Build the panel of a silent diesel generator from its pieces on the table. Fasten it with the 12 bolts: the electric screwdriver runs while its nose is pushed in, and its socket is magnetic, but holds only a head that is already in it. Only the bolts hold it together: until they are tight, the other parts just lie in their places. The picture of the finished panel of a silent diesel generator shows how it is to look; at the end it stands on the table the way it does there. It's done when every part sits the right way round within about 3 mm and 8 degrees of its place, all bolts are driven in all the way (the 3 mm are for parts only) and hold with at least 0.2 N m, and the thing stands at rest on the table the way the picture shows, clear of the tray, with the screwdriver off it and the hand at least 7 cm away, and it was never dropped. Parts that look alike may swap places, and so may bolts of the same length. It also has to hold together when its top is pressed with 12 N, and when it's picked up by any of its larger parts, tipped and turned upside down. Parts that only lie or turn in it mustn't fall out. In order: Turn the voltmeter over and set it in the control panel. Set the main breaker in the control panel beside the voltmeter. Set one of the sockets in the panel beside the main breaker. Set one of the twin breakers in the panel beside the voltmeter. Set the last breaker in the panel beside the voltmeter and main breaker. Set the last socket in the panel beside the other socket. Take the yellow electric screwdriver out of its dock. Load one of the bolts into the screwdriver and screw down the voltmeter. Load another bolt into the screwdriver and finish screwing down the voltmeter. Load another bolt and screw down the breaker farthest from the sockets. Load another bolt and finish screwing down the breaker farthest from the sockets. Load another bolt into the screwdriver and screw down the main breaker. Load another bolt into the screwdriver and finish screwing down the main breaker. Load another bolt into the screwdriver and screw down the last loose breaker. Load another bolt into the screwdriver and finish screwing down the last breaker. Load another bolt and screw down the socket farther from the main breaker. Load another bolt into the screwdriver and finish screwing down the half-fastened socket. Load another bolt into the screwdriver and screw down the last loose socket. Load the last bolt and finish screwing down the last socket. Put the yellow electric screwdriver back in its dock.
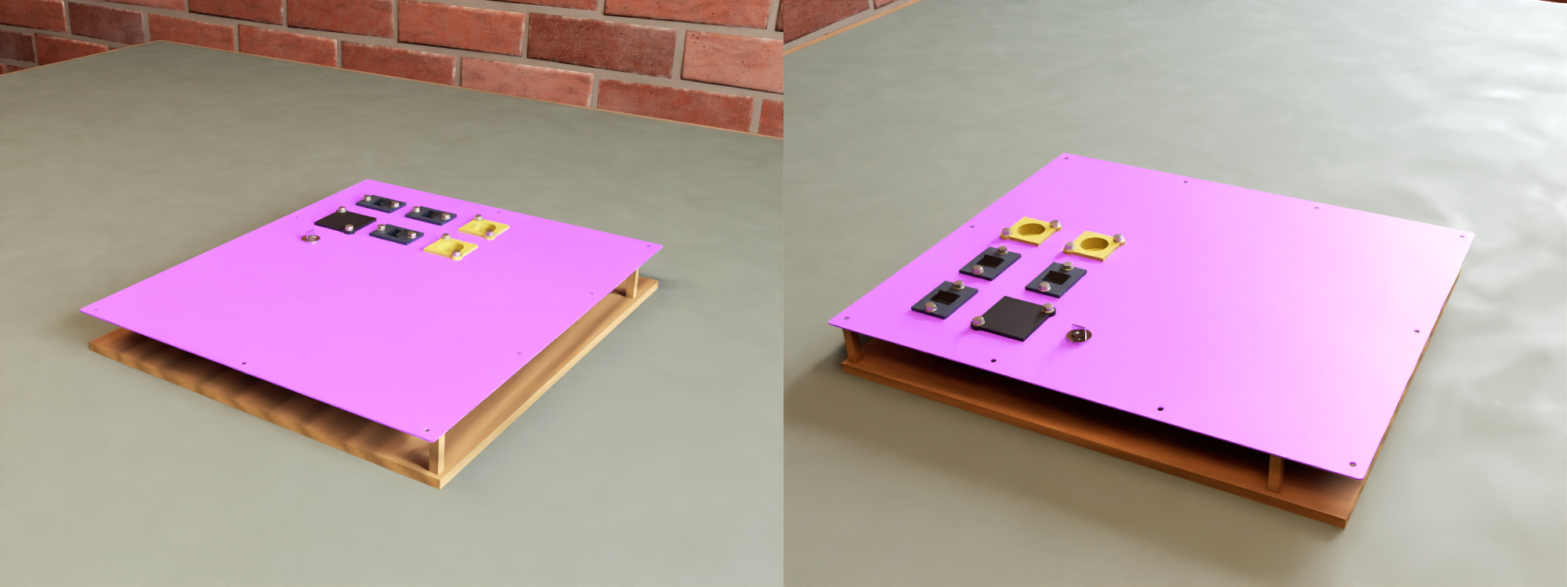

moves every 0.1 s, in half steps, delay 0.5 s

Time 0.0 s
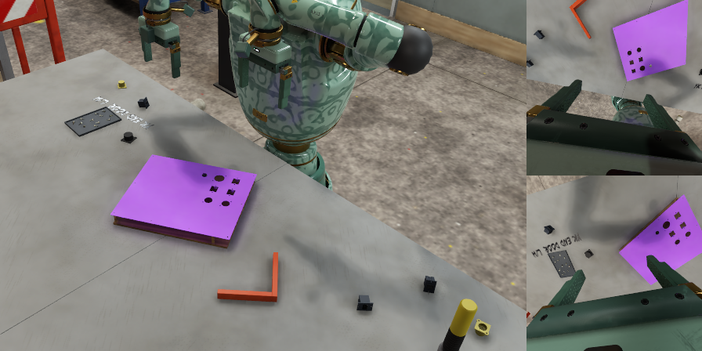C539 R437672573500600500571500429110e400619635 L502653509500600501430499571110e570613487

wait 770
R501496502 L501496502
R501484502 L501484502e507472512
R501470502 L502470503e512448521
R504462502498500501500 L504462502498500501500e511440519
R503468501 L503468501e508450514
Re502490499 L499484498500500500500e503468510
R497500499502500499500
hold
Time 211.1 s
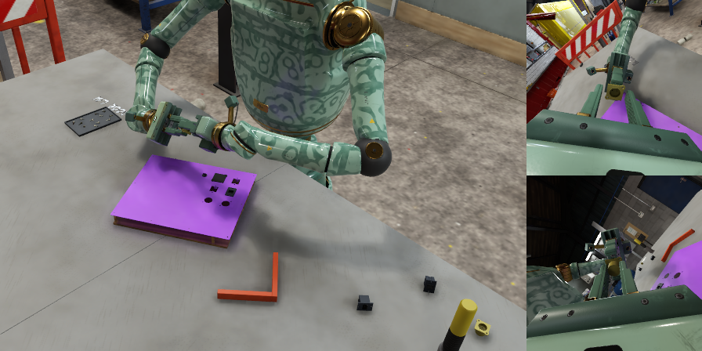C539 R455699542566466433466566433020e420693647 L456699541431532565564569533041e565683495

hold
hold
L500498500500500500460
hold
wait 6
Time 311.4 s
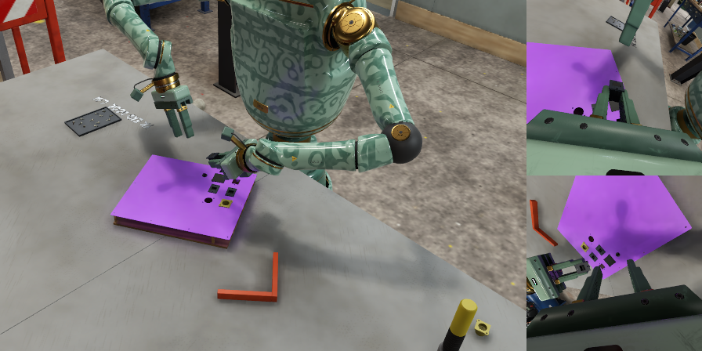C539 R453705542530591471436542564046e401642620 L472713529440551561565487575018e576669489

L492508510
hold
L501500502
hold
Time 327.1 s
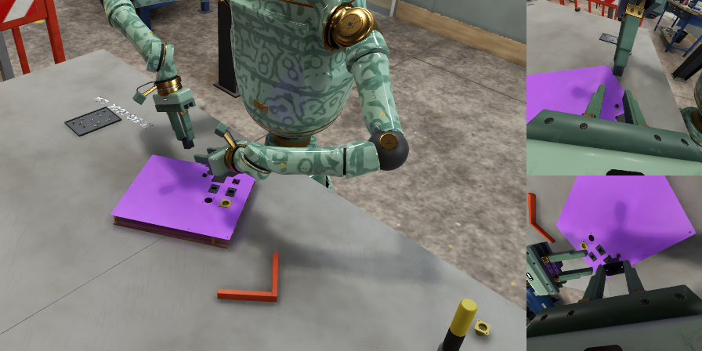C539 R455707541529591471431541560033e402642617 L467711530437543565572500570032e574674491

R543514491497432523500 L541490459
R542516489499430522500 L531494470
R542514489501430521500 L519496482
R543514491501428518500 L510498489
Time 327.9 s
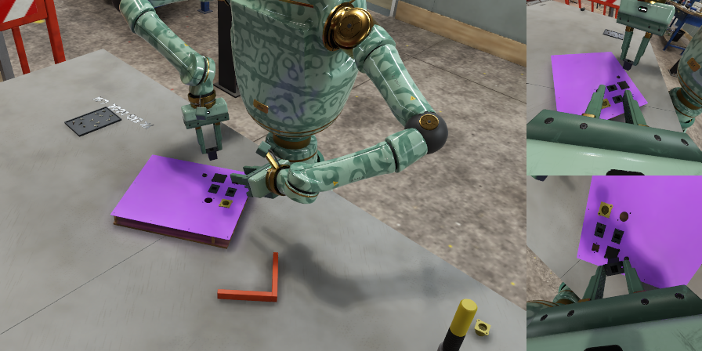C539 R473713537513598487407508464033e418633592 L491706505437543565572500570032e592663492

R527516495504450507500
R518522499503466505500
R512530500502482503500
R505532501
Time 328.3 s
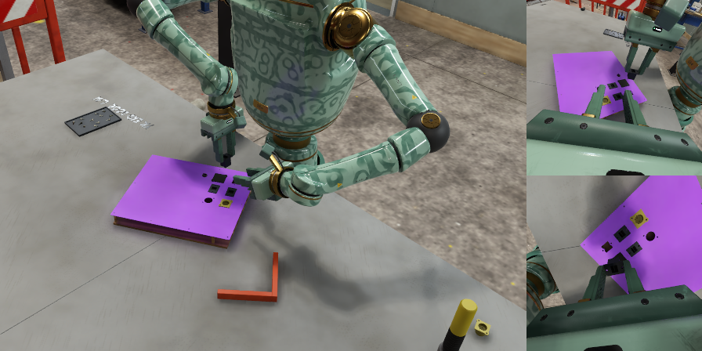C539 R482716534505600495439499421033e430631581 L493706503437543565572500569032e592662492

R501526502
R500514500
R500506500
hold
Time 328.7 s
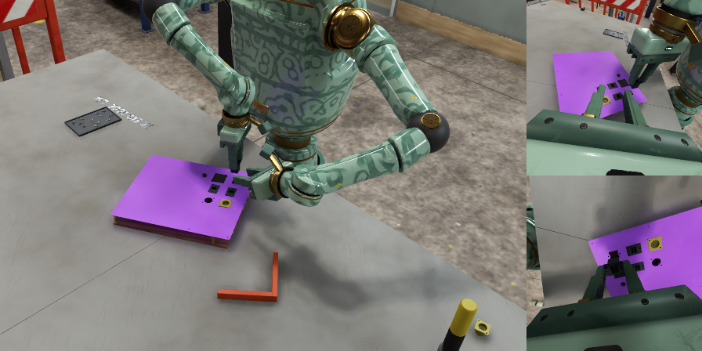C539 R488720533500600500472500404033e440632575 L493706504437543565572500569032e592662492

hold
hold
hold
hold
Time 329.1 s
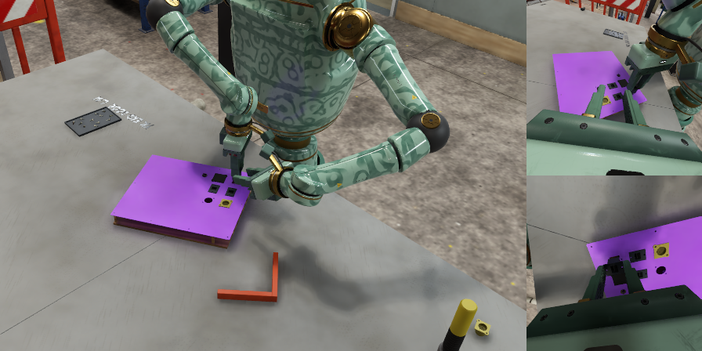C539 R489726533499600500475500403033e442636574 L493706504437543565572500569032e592663492

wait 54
R498504501500498500500
R498508501
R498510501
R500508500
R500508500e497516502
R500508500
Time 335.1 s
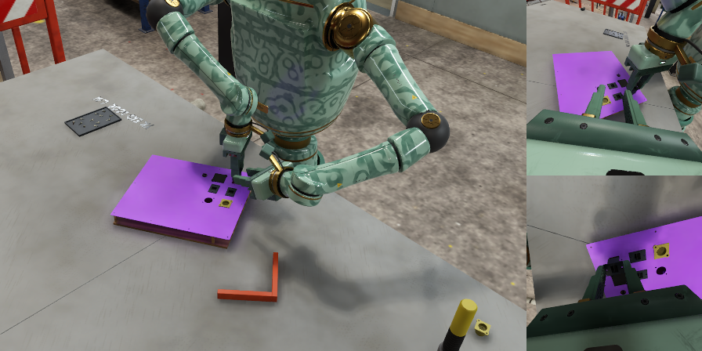C539 R489726533499600500475500403033e442636574 L493706504437543565572500569032e592663492

R500510500e497518502
R500500500e500498500
hold
hold
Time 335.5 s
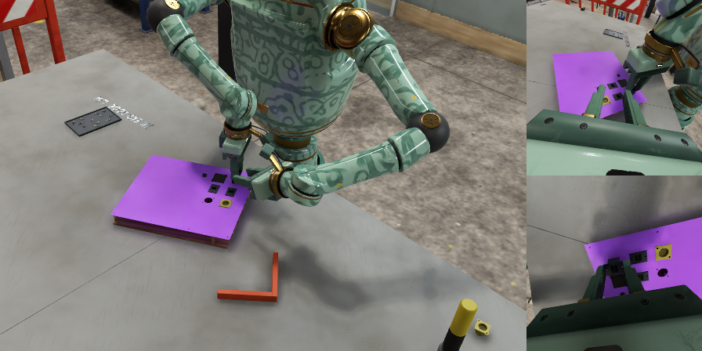C539 R488728533499600500476500403033e442637574 L493706504437543565572500569032e592663492

hold
hold
hold
hold
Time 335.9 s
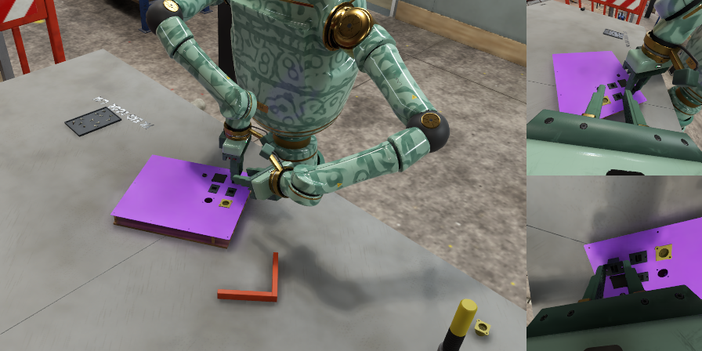C539 R488729533499600500476500403033e441639574 L493706504437543565572500569032e592663492

hold
hold
hold
hold
R500502500
hold
R500504500
hold
hold
R500506500
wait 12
R501506502
hold
R502504499
R499504498
hold
R498506501
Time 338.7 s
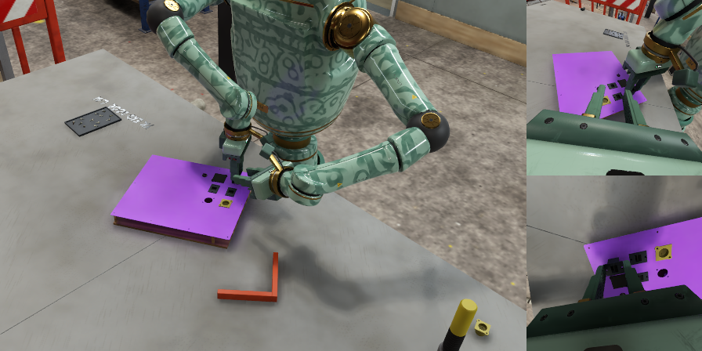C539 R488729533499600500476500403033e441639574 L493706504437543565572500569032e592662492

hold
R497504502
R498504504
hold
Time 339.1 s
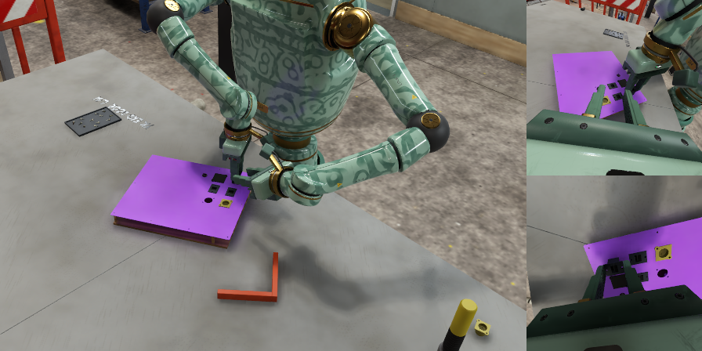C539 R488729533499600500476500403033e442639574 L493706504437543565572500569032e592662492

R500506504
R503506505
R501502502
R500500500
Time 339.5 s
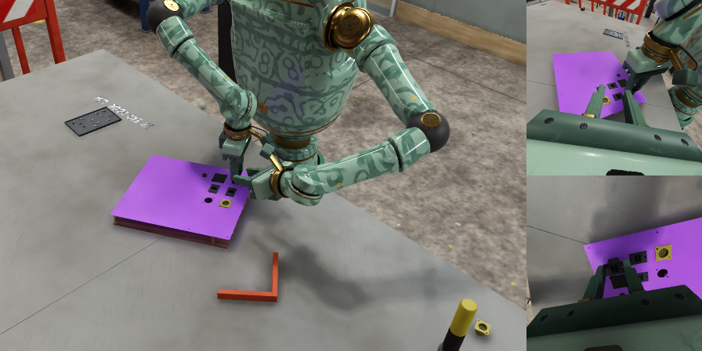C539 R488729533499600500476500403033e441639574 L493706504437543565572500569032e592662492

R500502500
R500504500
R500504500497500499500
R500504500
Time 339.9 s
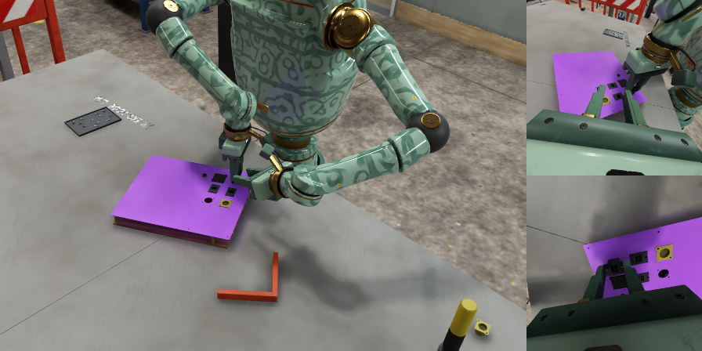C539 R488730533499600500476499403033e441639574 L493706503437543565572500569032e592662492

R500504500
R501506502
R501506502
R500506500502498499500
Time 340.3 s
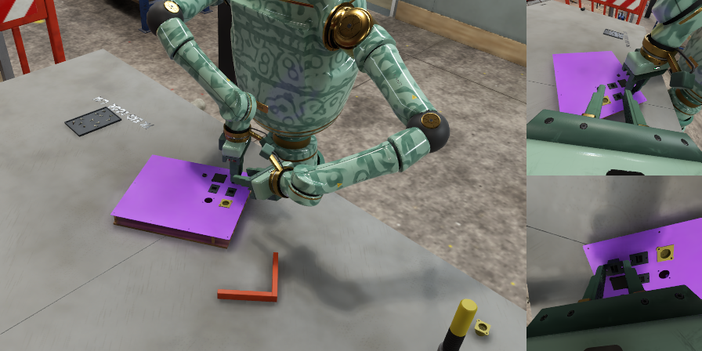C539 R488730533499600500476500403033e441640574 L493706504437543565572500569032e592662492

R500504500
R501504502499500498500
R501506502
R500506500
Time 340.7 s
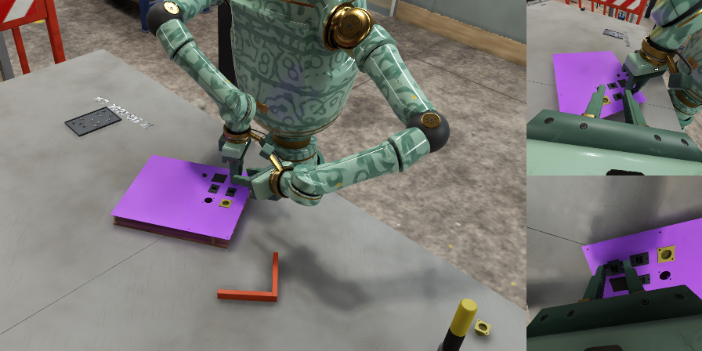C539 R488731533500600499476499403033e441640574 L493706504437543565572500569032e592662492

R500506500
R500504500
R501504502
R501504502
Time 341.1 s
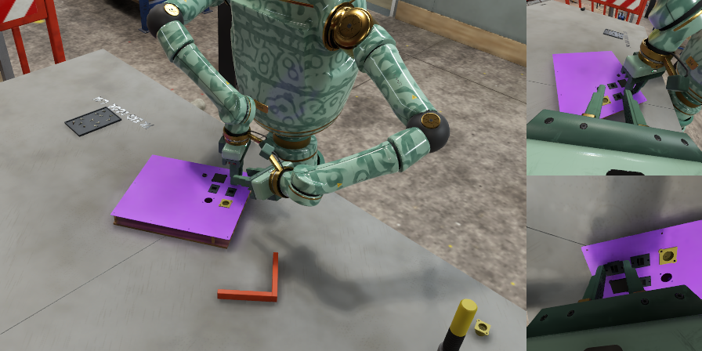C539 R488733533500600500476500403033e441641574 L493706504437543565572500569032e592662492

R500506500502500499500
R500506500
R501508502
hold
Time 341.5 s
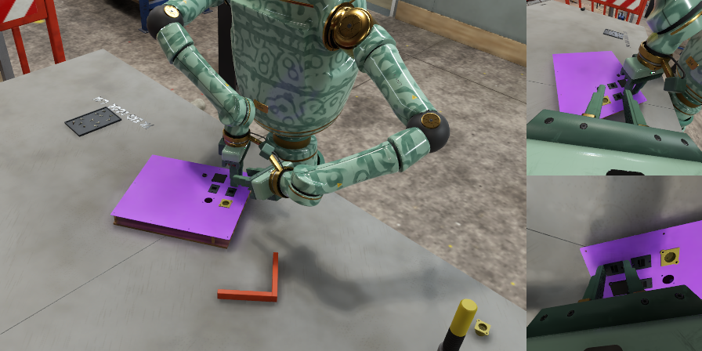C539 R488734533501600499476500403033e441642574 L493706504437543565572500569032e592662492

hold
R501506502499500498500
hold
R501504502500500500500
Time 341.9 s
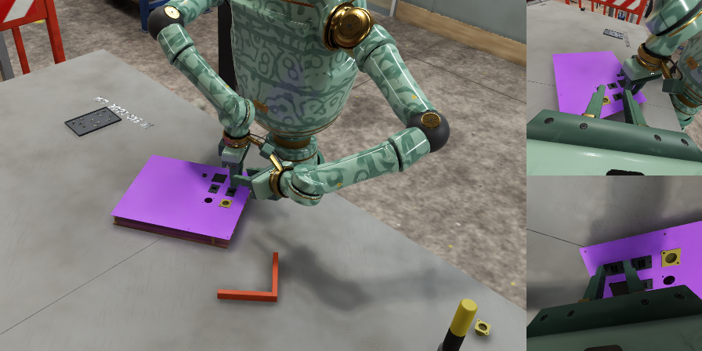C539 R488735533501600500476500403033e442643574 L493706504437543565572500569032e592662492

R500500500
hold
hold
hold
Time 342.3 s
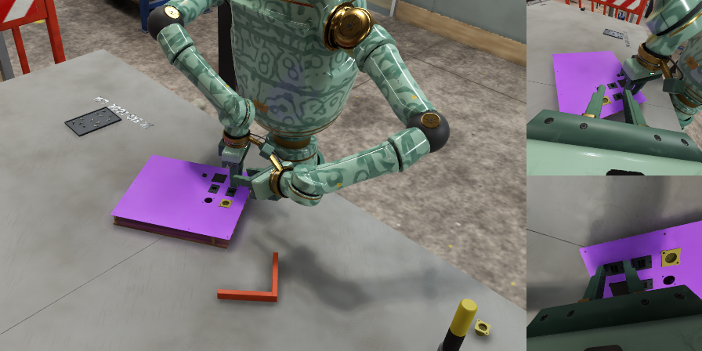C539 R488735533501600500476500403033e441643574 L493706504437543565572500569032e592662492

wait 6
R500498500
Re495508503
hold
R500498500
hold
R500498500500500500514
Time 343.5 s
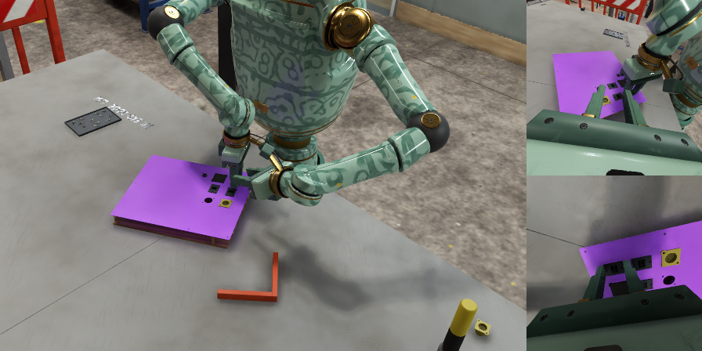C539 R488735533501600500476500403033e441643574 L493706504437543565572500569032e592662492

R500498500500500500503
hold
R501502502
hold
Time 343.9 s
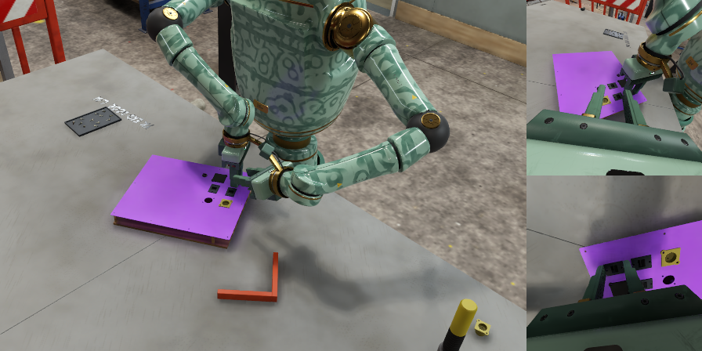C539 R488734533501600500476500403033e441644575 L493706504437543565572500569032e592662492

hold
hold
hold
hold
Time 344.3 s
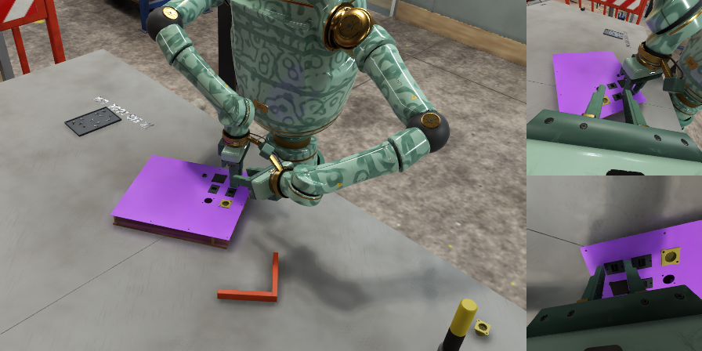C539 R488734532501600500476500403036e441644575 L493706504437543565572500569032e592662492

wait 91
R501498502
R501490502
R498478501
R500464500
R500454500
R500460500
R501474502
R501488502
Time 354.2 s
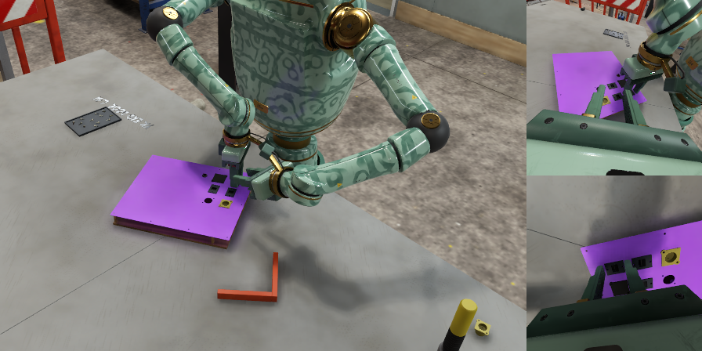C539 R488734533501600500476500403036e441643575 L493706504437543565572500569032e592662492

hold
hold
hold
hold
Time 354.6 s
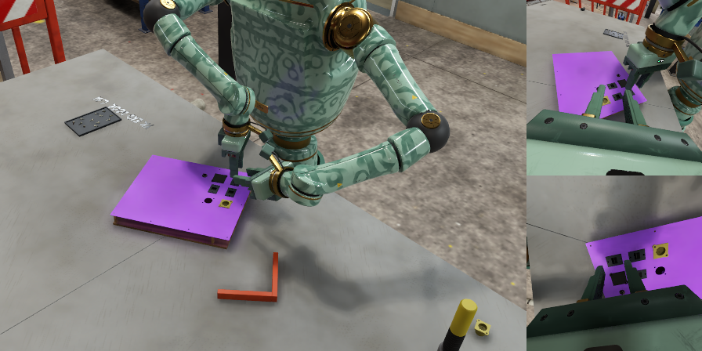C539 R488725532501600500476500403036e439637575 L493706504437543565572500569032e592662492

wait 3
B500503500
B500511500
B500523500
B500533500
B500539500
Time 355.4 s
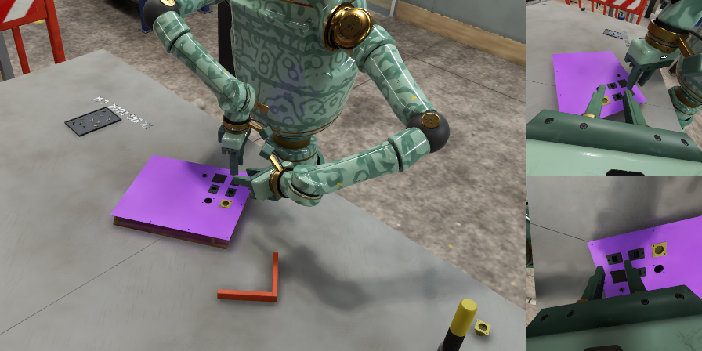C539 R488724532501600500476500403036e439637575 L493706504437543565572500569032e592662492

B500541500
B500538500
B500532500
B500523500
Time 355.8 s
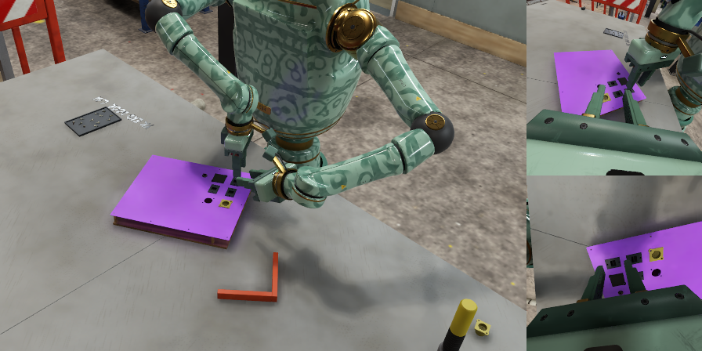C539 R491724529501600499476500403036e443637572 L496706500437543565572500569032e596662488

B500512500
hold
hold
hold
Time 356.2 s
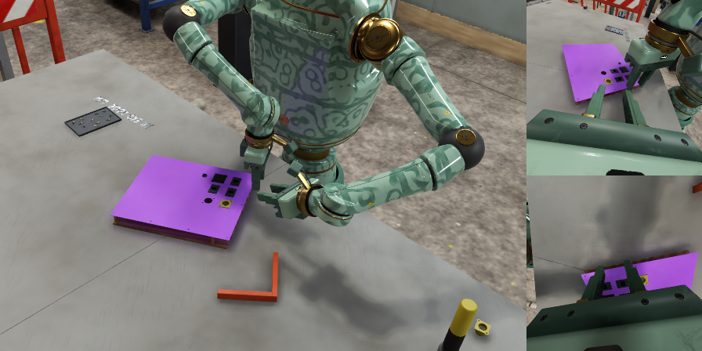C539 R503724518501600500476500403036e455637560 L507706489437543565572500569032e608662476

hold
hold
hold
hold
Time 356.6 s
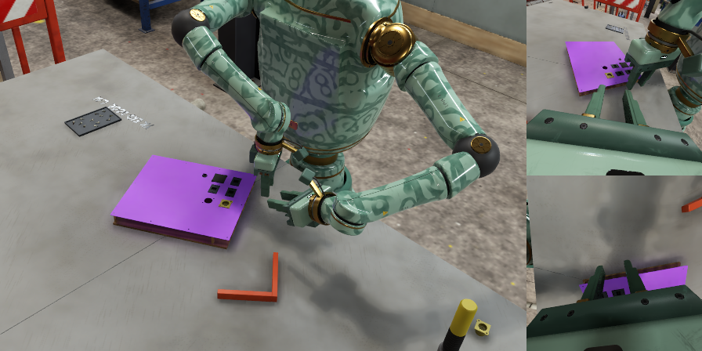C539 R508724512501600500476500403036e459637555 L513706483437543565572500569032e612662472

hold
hold
hold
hold
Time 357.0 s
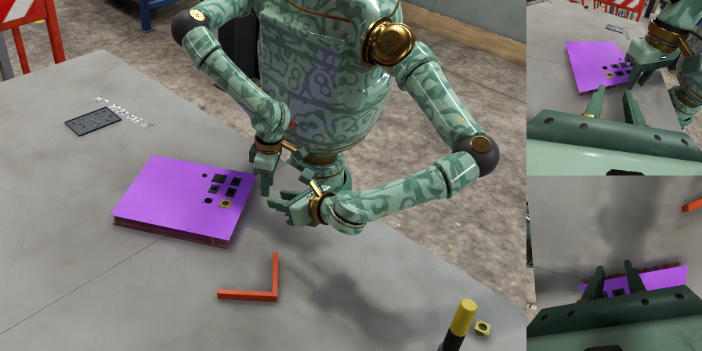C539 R508724512501600500476500403036e459637555 L513706483437543565572500569032e612662472

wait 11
L508500498501498497500
L516502492502496492500
L534504482503492482500
L551506472504488472505
L568508462505484465500
L580510455506480459500
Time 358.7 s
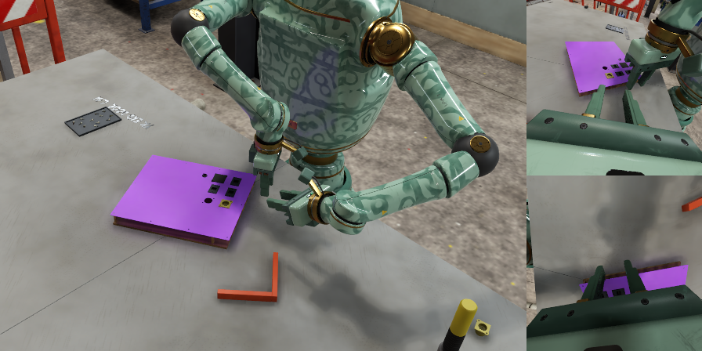C539 R508724512501600500476500403036e459637555 L513706483437543565572500570032e612662472

L588512452505476457497
L591512453505474457500
L591510453505474457500
L590512451503472459500
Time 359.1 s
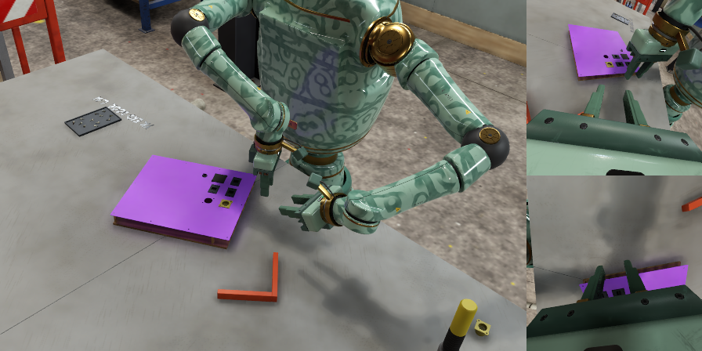C539 R508724512501600500476500403036e459637555 L519707480440550562567489574035e616658472

L591512450501470460500
L591510450501468462503
L591510450499466463500
L591510453499466463500
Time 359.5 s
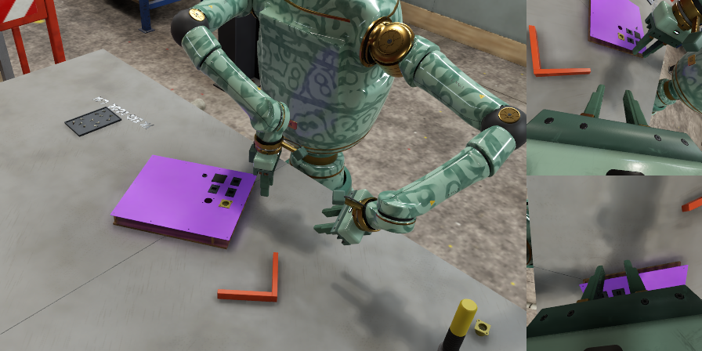C539 R508724512501600500476500403036e459637555 L540709468448567553542466584034e624648475

L591510453497464464500
L589510454496464465500
L588510452494462466500
L587508450493462469503
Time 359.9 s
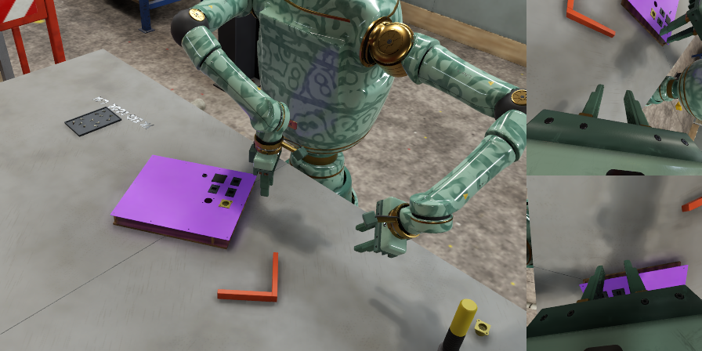C539 R508724512501600500476500403036e459637555 L557711458457578545514457589037e630640479

L587508450492460470500
L587508450490460471500e508492509
L590508451488460472500
L591508450487458475500
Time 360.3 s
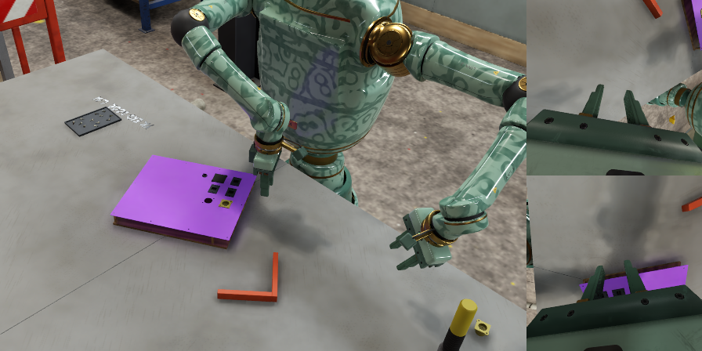C539 R508724512501600500476500403036e459637555 L579714447470590532474460588037e634634482

L591508450486458476500
L584508450483460480500
L569514459486468485505
L547524474491480489500
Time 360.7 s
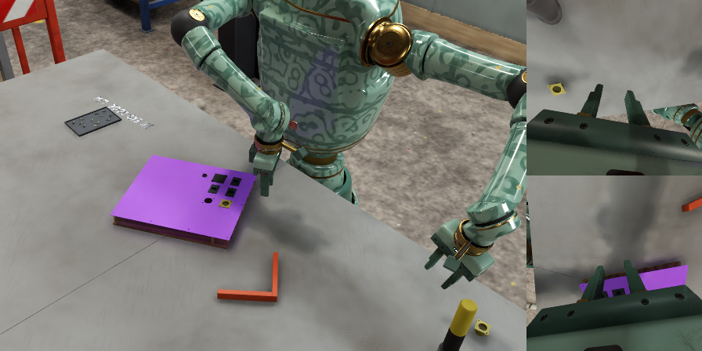C539 R508724512501600500476500403036e459637555 L596716437482596520445473579040e636631484

L525534487493488492500
L509540495495494496497
L502534499
L498524501
